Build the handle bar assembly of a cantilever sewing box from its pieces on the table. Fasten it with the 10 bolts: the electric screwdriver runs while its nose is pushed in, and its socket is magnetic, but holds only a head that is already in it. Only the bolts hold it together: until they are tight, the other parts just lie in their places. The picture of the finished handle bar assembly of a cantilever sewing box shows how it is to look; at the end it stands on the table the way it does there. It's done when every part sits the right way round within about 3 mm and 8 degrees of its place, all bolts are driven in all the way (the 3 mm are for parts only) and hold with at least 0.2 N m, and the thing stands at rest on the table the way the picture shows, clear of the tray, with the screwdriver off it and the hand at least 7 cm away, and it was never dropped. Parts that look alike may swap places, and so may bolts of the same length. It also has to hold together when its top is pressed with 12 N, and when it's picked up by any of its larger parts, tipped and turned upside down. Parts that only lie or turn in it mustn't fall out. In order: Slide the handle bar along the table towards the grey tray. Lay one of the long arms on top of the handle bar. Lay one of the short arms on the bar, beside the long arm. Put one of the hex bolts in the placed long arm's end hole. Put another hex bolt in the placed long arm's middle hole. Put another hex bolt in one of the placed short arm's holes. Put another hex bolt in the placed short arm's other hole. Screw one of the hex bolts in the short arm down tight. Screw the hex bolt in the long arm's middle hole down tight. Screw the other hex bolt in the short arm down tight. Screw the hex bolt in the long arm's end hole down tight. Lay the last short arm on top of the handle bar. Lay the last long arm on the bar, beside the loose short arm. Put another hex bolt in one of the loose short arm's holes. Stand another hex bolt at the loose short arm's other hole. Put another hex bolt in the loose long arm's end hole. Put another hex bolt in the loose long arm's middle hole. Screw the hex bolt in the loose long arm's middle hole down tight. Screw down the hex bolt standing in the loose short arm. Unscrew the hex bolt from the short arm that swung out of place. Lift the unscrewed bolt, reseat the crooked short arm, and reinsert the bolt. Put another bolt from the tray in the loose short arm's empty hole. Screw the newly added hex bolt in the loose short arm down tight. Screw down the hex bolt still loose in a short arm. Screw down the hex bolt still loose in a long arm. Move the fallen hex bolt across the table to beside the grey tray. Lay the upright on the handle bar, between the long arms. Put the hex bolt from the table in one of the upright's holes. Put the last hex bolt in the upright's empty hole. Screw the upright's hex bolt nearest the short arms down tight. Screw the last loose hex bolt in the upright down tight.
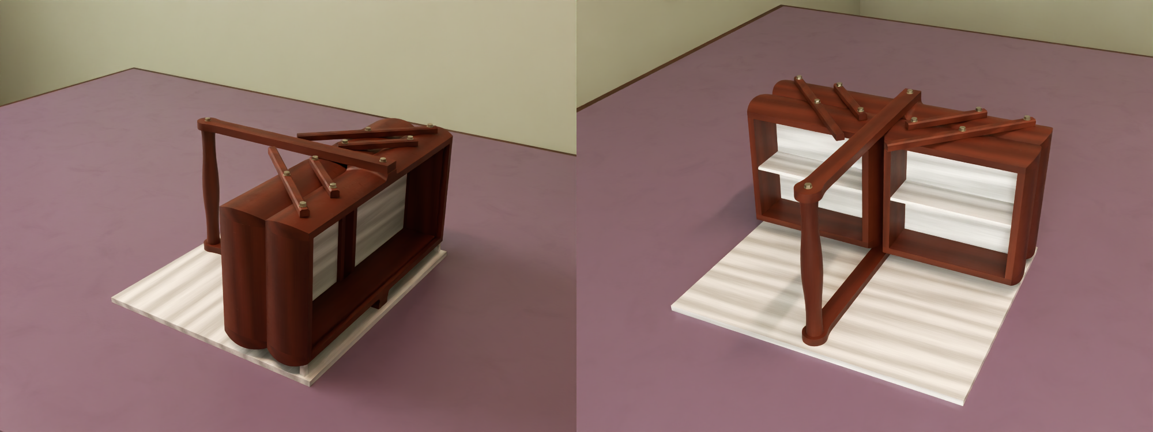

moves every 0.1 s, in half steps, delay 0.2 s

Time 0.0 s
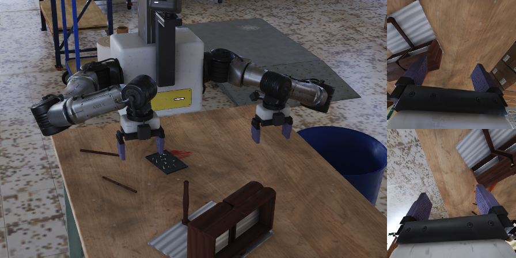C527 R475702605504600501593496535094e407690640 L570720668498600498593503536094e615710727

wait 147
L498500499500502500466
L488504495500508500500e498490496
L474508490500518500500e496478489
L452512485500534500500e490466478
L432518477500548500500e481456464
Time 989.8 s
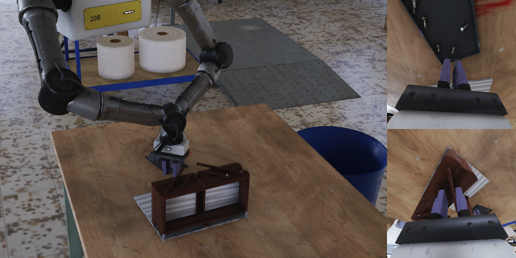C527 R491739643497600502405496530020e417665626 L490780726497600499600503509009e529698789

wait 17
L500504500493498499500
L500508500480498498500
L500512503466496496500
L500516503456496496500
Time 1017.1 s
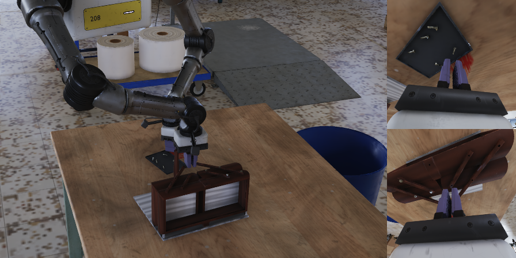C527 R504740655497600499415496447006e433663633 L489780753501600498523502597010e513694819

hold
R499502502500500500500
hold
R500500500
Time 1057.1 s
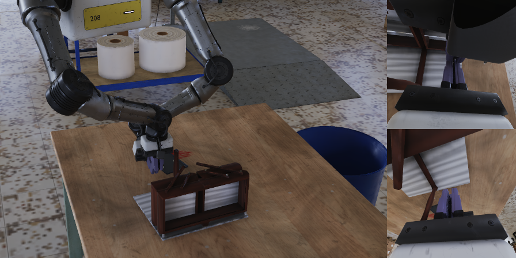C527 R478754673496600499407496464006e422667629 L477759679534549420408500461002e529693737

hold
hold
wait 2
L496500510
L488498529
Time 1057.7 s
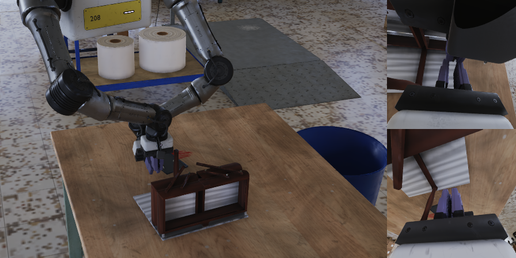C527 R477754673496600499407496464006e422667629 L477759679534549420408500461014e529693737

L479500554503500500500
L475504577504502498500
R501496498 L483510586515508495496
R504488495 L501518584533514487500e521500543
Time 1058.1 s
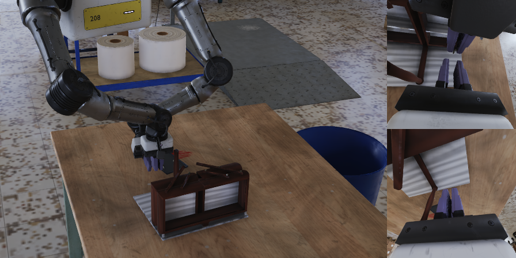C527 R477754673496600499407496464006e422667629 L473759689534550421408501461014e528695742

R510468482 L519524573547520480500
R518438471 L527530566554524478500e535486530
R527426457500498500500 L531532565557526478497e532486531
R535434448500494500500 L530532572560528481500
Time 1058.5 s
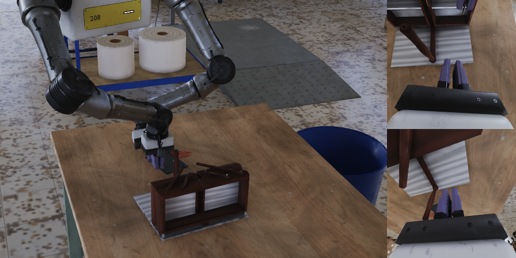C527 R479747670497600499407497464006e422662626 L476764706532569435405523478010e534694750

R540456439500488500500 L532530573559530485497e531480514
R545482428500484500500 L532530573556532488500e528482519
R546502426500482500500 L532532576556532494500e527482527
R547508429500480500500 L532530573554532499500e528480522
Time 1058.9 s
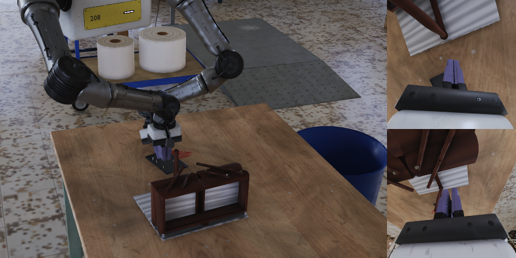C527 R487737658497600499409497458006e424653623 L482769720530586459407537508000e541690754

R541510435500482500500 L534530573551532505500e530480524
R532508446500486500500 L536532577555534511500e528478519
R520508462498490499500 L530532577553532512500
R514506475498494499500 L525532565543528511500
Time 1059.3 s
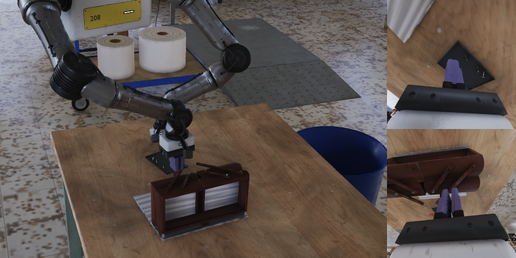C527 R497739642496600499417496445006e428653625 L491776739522597495415522548000e547686759

R508504485 L515530543530518508500
R502500494500498500500 L507528522516508503500
L500522506
L499516502
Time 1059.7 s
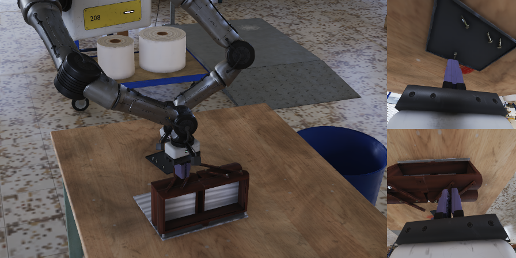C527 R499740638497600499419497442006e429653626 L495783748517597515422504563000e547685756

L497508497500502500500
L492504493
L489502488500500500500
L486500485
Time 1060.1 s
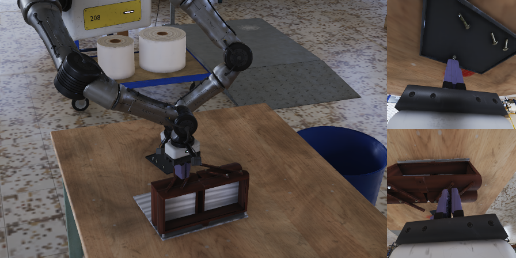C527 R498739638497600499419496442006e429653626 L494785748517597515423503564000e546686755

L489496488
L495494493
L503486500497500503510
L508474509489500509500
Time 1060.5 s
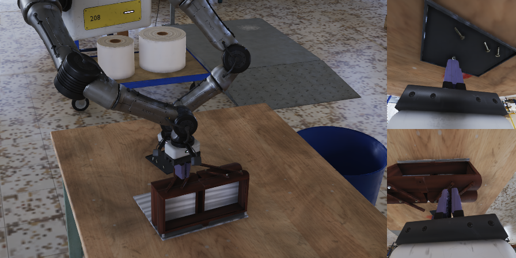C527 R498739638497600499419496442006e429653626 L492784746517597515423503563000e545686753

R502500501 L511468515484500512500
L512466516481500515500
L509472511484500515500
L506480508489500509500
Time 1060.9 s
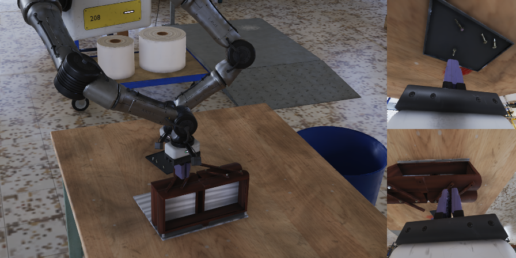C527 R499739639497600499419497442006e429653626 L494778748508600505422503563006e552681761

L500490503493500505500
hold
L500500500
R500500500
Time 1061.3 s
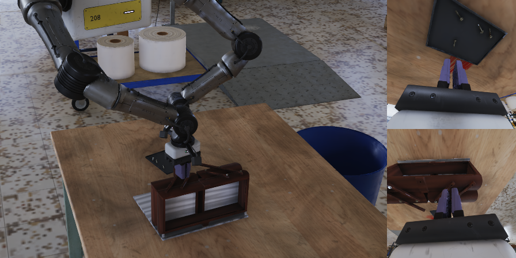C527 R498739639497600499419496442006e429653626 L495775749503600499422503563010e554678766

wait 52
R501502498
R504508495
R505514491
R508518488
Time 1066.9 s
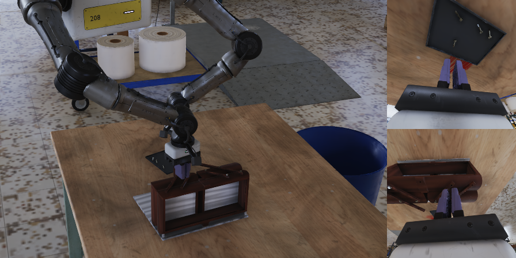C527 R499740638497600499419496442006e430654626 L495775749504600499422503563010e555678766

R508518488
R504516493
R503512497
hold
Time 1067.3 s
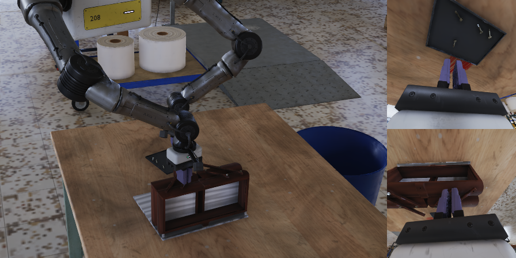C527 R500744636496600499419496442006e431656628 L495775749504600499422503563010e555678766

hold
hold
hold
hold
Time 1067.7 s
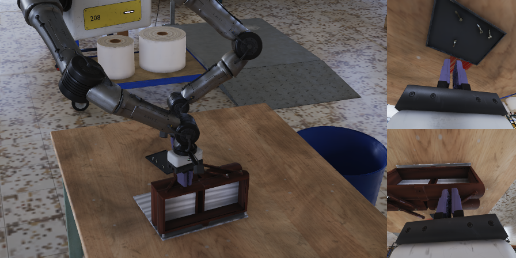C527 R500745636497600499419496442006e431657629 L495775749504600499422503563010e555678766

hold
R498502499
R498504499
R500506500
R502506501
R501504498
hold
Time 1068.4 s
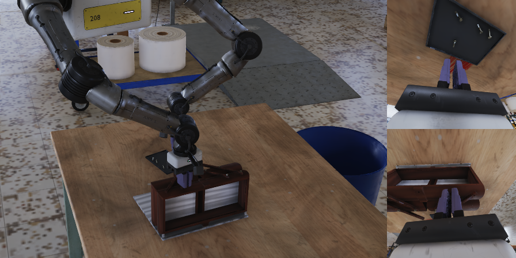C527 R500746636497600499419496442006e432657629 L495775749504600499422503563010e555678766

R500502500
hold
hold
hold
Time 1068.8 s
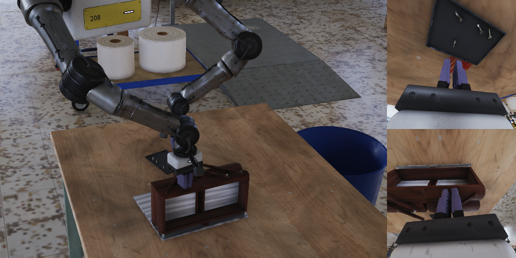C527 R500746636497600499419497442006e432658629 L495775749504600499422503563010e555678766

hold
hold
hold
R499502502
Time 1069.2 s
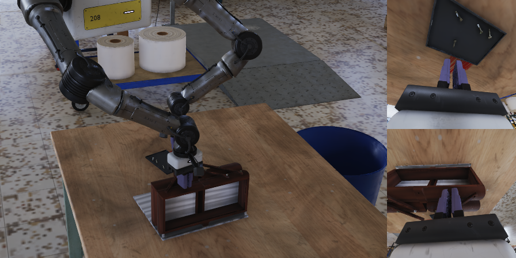C527 R500746636497600499419496442006e432658629 L495775749504600499422503563010e555678766

R499504502
R499504502
R499504502
R500506500
R500506500
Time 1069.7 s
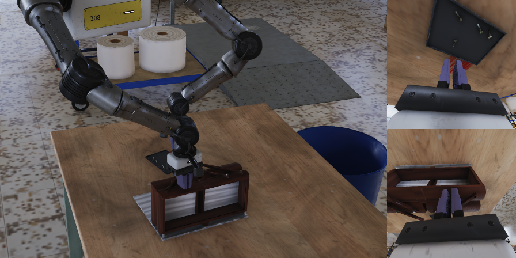C527 R500747636497600499419496442006e432658629 L495775749504600499422503563010e555678766

R500504500500490500500
R504502501500466500500
R506502505500444500500
R506500508500436500500e513490503
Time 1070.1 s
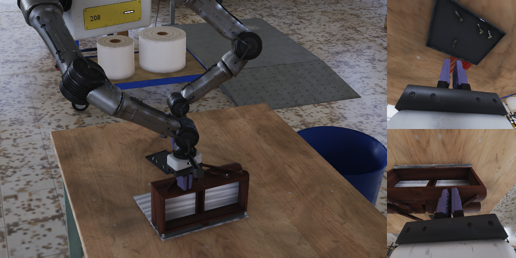C527 R500748636497600498426496433006e432659630 L495775749504600499422503563010e555678766

R502500507500436500500
R502500507500436500500
R500502506500436500500
R502500504500434500500
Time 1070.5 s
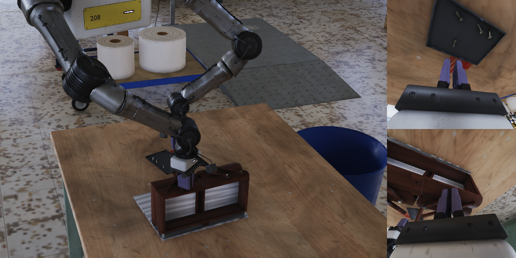C527 R502748636498600497466496406006e434657631 L495775749504600499422503563010e554678766

R500500503500444500500
R500500503500472500500
R501500498500510500500
R500500494500562500500e498498499
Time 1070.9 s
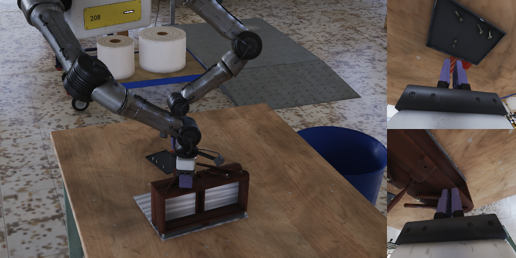C527 R502748637499600496502496400006e435657631 L495776749504600499422503563010e554678766

R498500490500600500500
R495500490500614500500
R491502492500614500500
R490502494500614500500e485506492
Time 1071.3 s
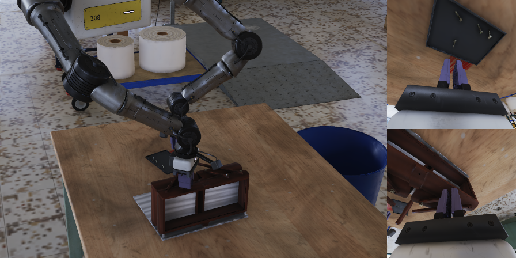C527 R501748636497600497452496412006e433658630 L495775749504600499422503563010e554678766

R487500494500614500500
R488500495500616500500
R490502499500616500500e486510498
R490502502499614502500
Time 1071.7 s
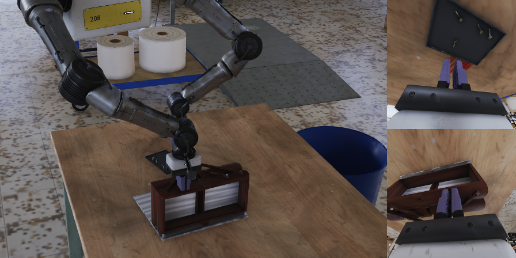C527 R499748636496600501401496490006e429660629 L495775749504600499422503563010e555678766

R490500505500616500500
R492500506500616500500e484514500
R494500510500616500500
R495500512500616500500
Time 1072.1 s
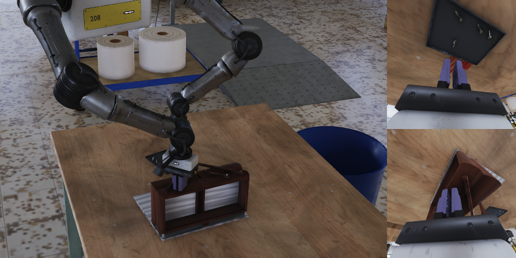C527 R498748638498600503421496561006e426663629 L495776749503600499422503563010e555678766

R498500511500616500500e488518505
R498502511500614500500
R501500511500616500500
R504502511500616500500e495520514
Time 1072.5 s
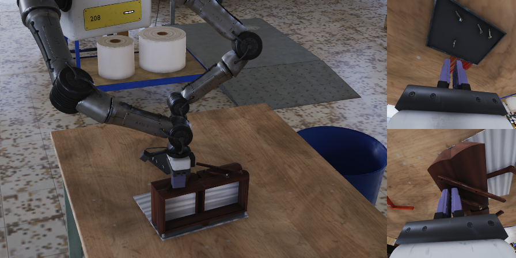C527 R498748640501600504496496600006e423667630 L495776749503600499422503563010e555678766

R508502512500614500500
R511502509500614500500
R509502508500616500500e498524517
R509502505500616500500
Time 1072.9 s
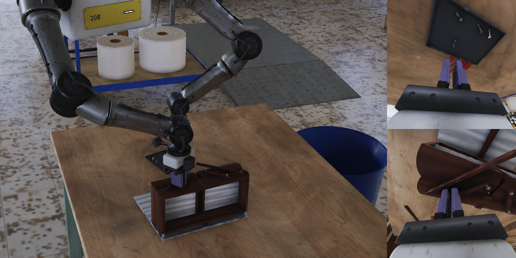C527 R500748641504600502573496568006e423672633 L495775749504600499422503563010e554678765

R510502501500616500500
R511502499500616500500e503522521
R511502499500614500500
R510502495500614500500
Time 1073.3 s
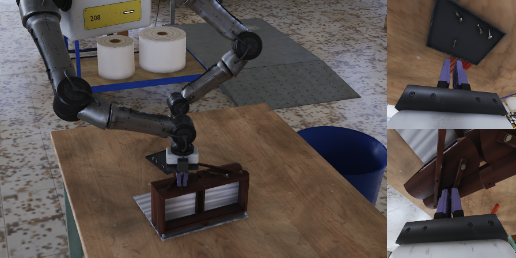C527 R502748640504600499599496488006e423677638 L495775749504600499422503563010e554678766

R507502492498616499500e501520520
R505502491498616499500
R504502490500598500500
R501502496500552500500
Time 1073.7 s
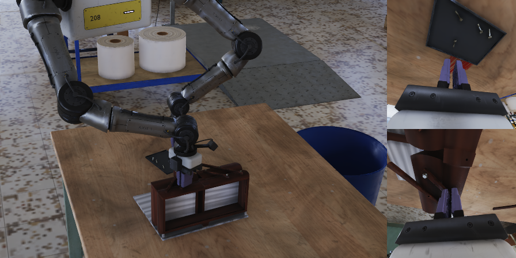C527 R503748638502600496545496411006e423682642 L495775749504600499422503563010e555678766

hold
R500502500500502500500
hold
hold
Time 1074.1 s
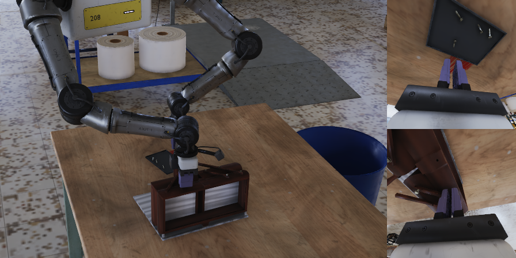C527 R503748637501600496523496403006e423683644 L495775749504600499422503563010e554678766

hold
R500500500
R500498500
R500496500
hold
R500496500
hold
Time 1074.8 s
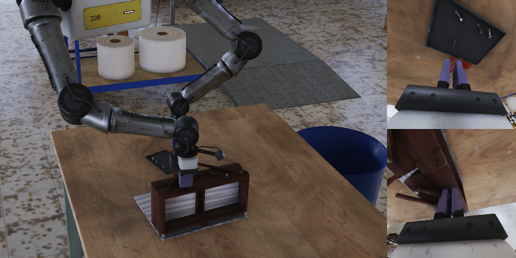C527 R503748637500600496523496403006e423683644 L495775749504600499422503563010e555678766

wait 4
R500498500
R500496500
hold
hold
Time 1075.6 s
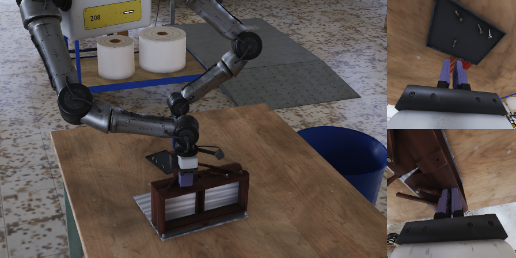C527 R503747637500600496523496403006e423683644 L495775749504600499422503563010e554678766

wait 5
R502502501
R502504501
R503504500
R501504498
R500504500
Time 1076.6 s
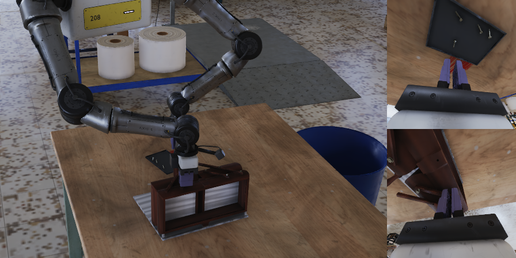C527 R503748637500600496523496403006e424683644 L495775749504600499422503563010e554678766

R499504504500470500500e501492490
R499502510500422500500
R496502510500392500500
R489502512500384500500e496478478
